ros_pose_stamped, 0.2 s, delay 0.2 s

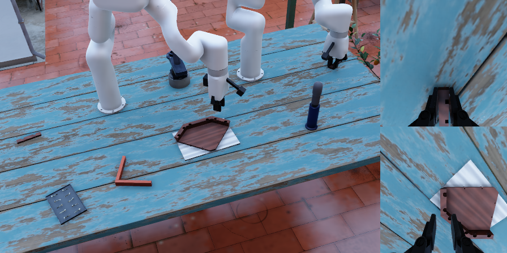R 352 80 117, 1 0 -100, 75 -66 0, 27. L 148 706 26, 0 0 -100, -86 -51 0, 18. Camera 1536 -289 1113, -73 15 -67, 27 96 -7
right_pose: {position: {x: 0.3524, y: 0.0798, z: 0.1174}, orientation: {x: 0.911, y: 0.413, z: 0.003, w: 0.001}}
right_gripper: {position: 0.0268}
left_pose: {position: {x: 0.1482, y: 0.7061, z: 0.0265}, orientation: {x: 0.869, y: -0.495, z: 0.000, w: 0.001}}
left_gripper: {position: 0.0184}

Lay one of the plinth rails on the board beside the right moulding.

right_pose: {position: {x: 0.3532, y: 0.0782, z: 0.1199}, orientation: {x: 0.916, y: 0.401, z: 0.001, w: -0.007}}
right_gripper: {position: 0.0208}
left_pose: {position: {x: 0.1483, y: 0.7055, z: 0.0347}, orientation: {x: 0.869, y: -0.495, z: -0.001, w: 0.001}}
left_gripper: {position: 0.0004}
